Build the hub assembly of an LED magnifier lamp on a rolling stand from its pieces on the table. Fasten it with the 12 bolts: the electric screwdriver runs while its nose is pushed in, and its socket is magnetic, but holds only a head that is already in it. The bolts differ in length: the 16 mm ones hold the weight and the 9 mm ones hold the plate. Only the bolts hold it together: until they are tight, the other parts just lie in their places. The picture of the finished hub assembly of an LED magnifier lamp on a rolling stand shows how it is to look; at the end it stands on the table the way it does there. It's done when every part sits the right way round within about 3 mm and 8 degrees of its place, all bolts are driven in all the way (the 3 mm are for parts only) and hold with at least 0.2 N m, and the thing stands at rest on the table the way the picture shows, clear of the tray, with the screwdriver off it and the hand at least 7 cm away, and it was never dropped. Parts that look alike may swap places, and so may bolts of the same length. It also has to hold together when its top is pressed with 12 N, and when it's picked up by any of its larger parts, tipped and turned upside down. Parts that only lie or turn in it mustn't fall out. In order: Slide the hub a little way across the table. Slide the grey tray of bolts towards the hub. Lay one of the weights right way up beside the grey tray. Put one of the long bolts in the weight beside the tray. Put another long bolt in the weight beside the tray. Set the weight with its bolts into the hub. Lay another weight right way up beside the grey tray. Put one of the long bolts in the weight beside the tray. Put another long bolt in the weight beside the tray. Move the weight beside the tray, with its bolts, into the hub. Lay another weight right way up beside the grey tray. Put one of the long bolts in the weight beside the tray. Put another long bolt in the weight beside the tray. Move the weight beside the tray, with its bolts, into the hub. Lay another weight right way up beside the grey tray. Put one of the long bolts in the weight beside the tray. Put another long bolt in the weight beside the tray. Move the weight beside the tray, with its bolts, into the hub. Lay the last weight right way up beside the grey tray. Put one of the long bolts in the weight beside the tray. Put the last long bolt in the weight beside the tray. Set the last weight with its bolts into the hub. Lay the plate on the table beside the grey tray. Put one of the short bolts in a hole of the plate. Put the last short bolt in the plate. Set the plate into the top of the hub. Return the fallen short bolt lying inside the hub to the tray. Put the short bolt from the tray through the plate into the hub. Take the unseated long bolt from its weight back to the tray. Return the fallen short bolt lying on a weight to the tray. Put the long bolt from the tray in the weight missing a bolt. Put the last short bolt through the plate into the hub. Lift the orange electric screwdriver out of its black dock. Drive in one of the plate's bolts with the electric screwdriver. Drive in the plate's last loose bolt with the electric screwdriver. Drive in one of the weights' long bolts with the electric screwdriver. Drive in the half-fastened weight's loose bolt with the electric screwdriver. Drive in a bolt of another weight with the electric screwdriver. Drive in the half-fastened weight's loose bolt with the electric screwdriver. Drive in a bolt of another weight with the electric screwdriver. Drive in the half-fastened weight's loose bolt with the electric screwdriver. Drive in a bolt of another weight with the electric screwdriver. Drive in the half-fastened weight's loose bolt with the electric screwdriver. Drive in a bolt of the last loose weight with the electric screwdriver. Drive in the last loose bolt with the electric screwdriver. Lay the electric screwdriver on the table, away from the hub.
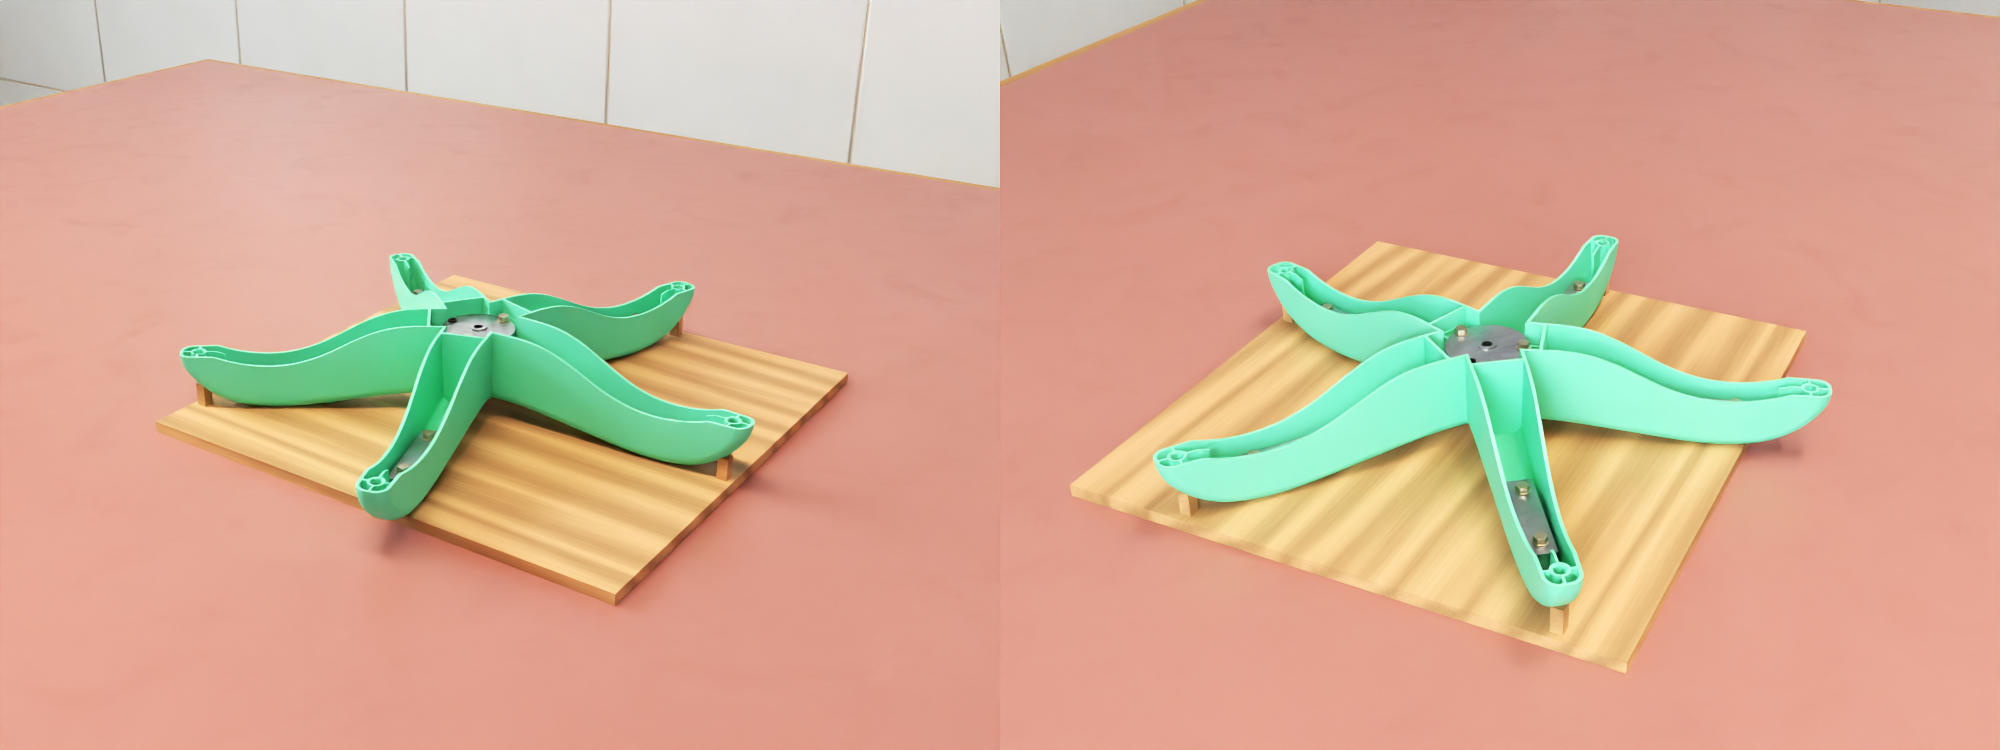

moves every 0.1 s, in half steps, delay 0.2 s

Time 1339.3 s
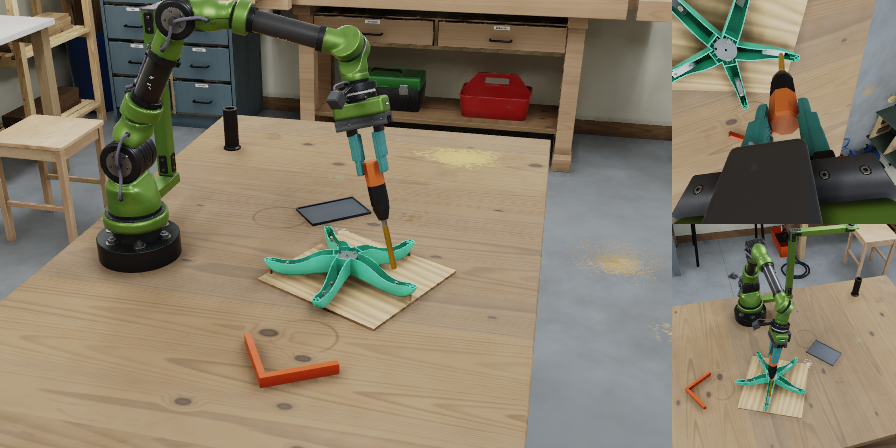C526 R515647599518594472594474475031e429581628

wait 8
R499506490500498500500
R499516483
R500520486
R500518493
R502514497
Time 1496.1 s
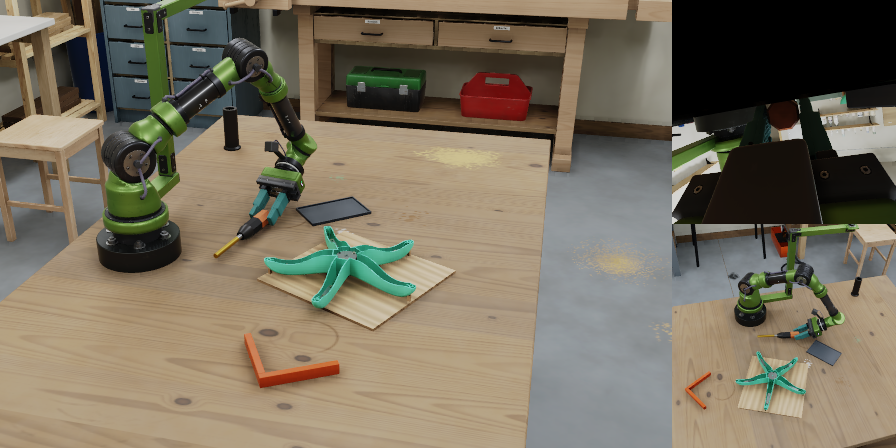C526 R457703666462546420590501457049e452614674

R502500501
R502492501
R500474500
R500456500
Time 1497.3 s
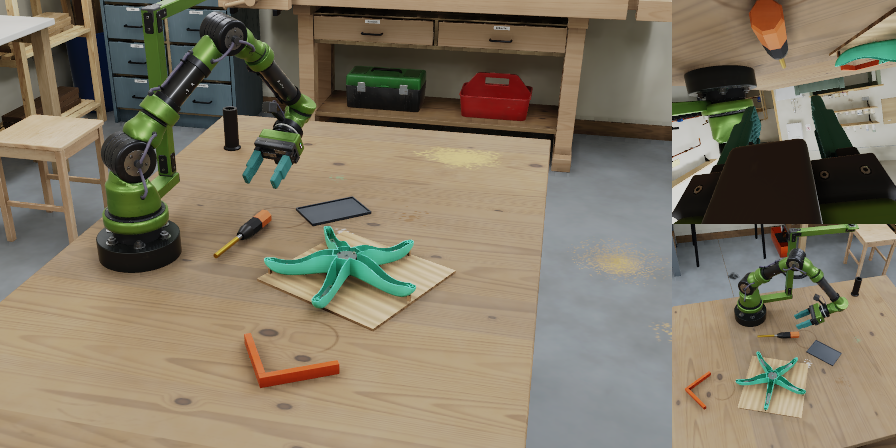C526 R457676666462547420590501457058e441597668

R500482500
hold
hold
hold
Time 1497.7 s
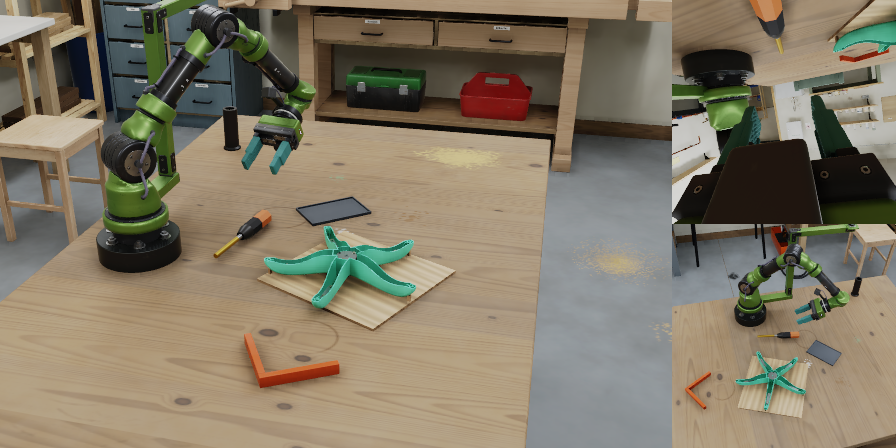C526 R457671666462547420590501457058e439595667

Re489500512
hold
hold
hold
hold
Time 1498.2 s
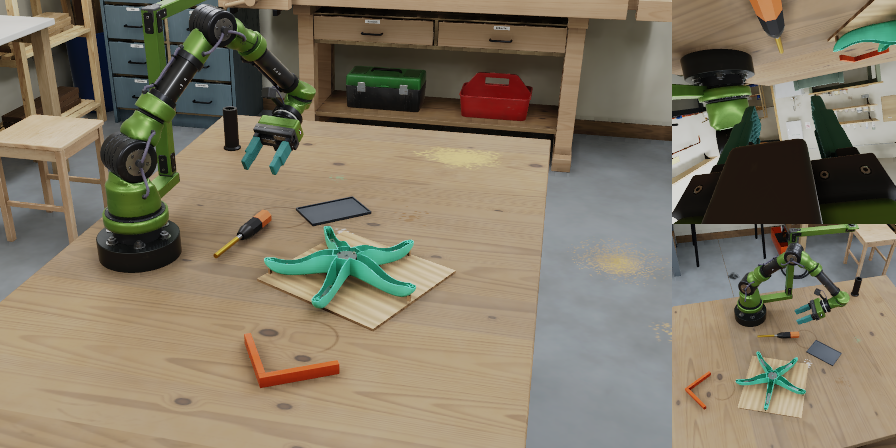C526 R457671666462546420590501457058e438595669

hold
hold
hold
hold
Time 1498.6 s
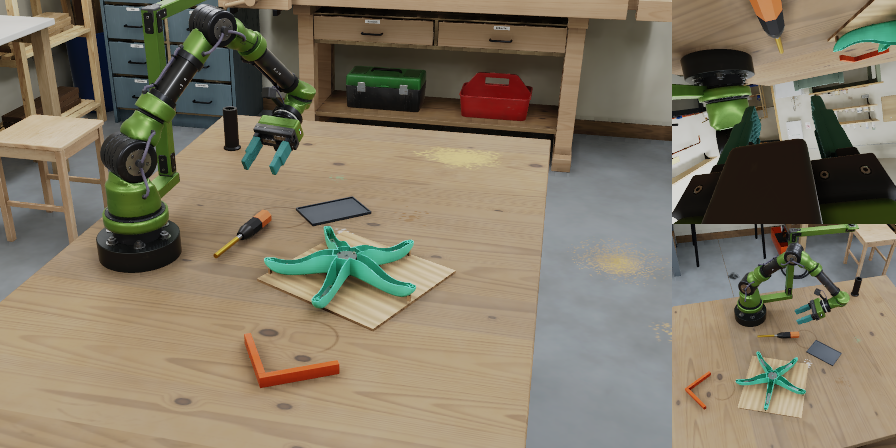C526 R457671666462546420590501457058e438595669

hold
hold
hold
hold
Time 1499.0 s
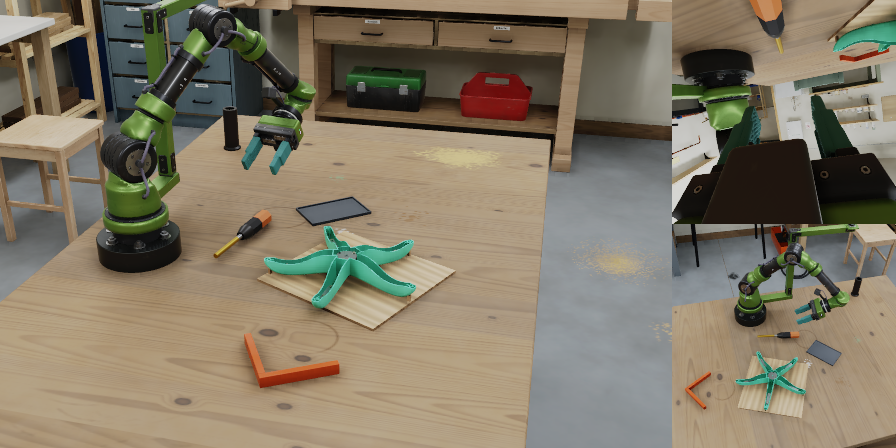C526 R457671666462546420590501457058e438595669

done
